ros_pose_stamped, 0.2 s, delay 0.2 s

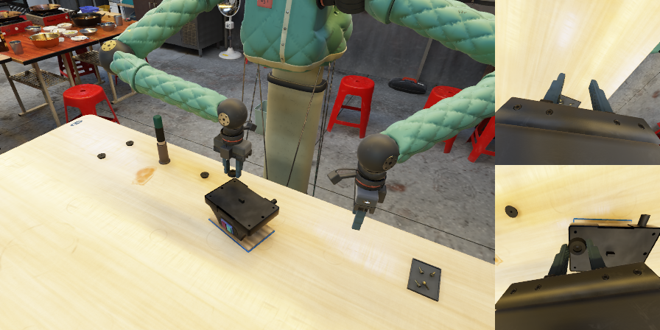R 595 97 157, 0 0 -100, 0 100 0, 33. L 615 498 179, 0 0 -100, -97 -24 0, 46. Camera 1282 542 797, -70 -40 -60, -50 86 2
right_pose: {position: {x: 0.5948, y: 0.0968, z: 0.1574}, orientation: {x: 0.001, y: 1.000, z: -0.002, w: 0.001}}
right_gripper: {position: 0.0334}
left_pose: {position: {x: 0.6147, y: 0.4985, z: 0.1795}, orientation: {x: 0.787, y: -0.617, z: 0.002, w: 0.000}}
left_gripper: {position: 0.0463}

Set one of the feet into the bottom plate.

right_pose: {position: {x: 0.5919, y: 0.0972, z: 0.1498}, orientation: {x: 0.001, y: 1.000, z: -0.001, w: 0.001}}
right_gripper: {position: 0.0271}
left_pose: {position: {x: 0.6147, y: 0.4982, z: 0.1793}, orientation: {x: 0.787, y: -0.617, z: 0.002, w: 0.001}}
